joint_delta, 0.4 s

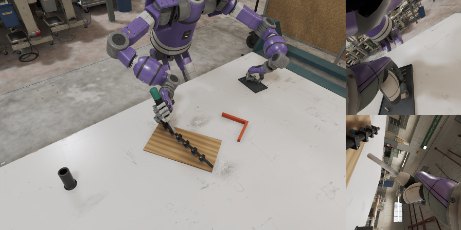R joints 98 72 -99 109 -21 -89 52, 532 -509 927, 17 -96 -22, 93 8 36, 0, tips 35 64 103, 20 37 68, 5 36 68, -9 34 62. L joints 84 43 -67 83 97 -105 -122, 420 222 759, -2 -1 -100, 94 34 -2, 1, tips 17 -35 106, 18 -59 108, 6 -44 74, -10 -40 66. Torso joints 371. Base. Camera 1149 -800 1596, -61 39 -69, 53 85 1

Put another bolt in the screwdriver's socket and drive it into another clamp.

R521500478503508499505500t499501499i501509488m501507491r499510492 L479493533500481484501499t500498499i501502499m500500499r500500499 B500500500
